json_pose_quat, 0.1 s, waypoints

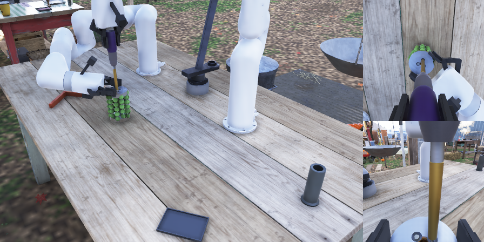R 403 7 129, -76 64 -12, 64 77 0, 76. L 402 21 313, 0 0 -100, 100 0 0, 34. Camera 860 1068 644, -50 -70 -51, -81 59 0
{"right": {"position": [0.403, 0.007, 0.129], "rotation": [0.624, -0.255, -0.704, -0.225], "gripper": 0.076}, "left": {"position": [0.402, 0.021, 0.313], "rotation": [0.001, 0.708, 0.706, -0.001], "gripper": 0.034}}

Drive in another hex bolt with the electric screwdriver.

{"right": {"position": [0.402, 0.007, 0.129], "rotation": [0.620, -0.258, -0.706, -0.225], "gripper": 0.060}, "left": {"position": [0.401, 0.021, 0.313], "rotation": [-0.001, 0.710, 0.704, 0.006], "gripper": 0.018}}
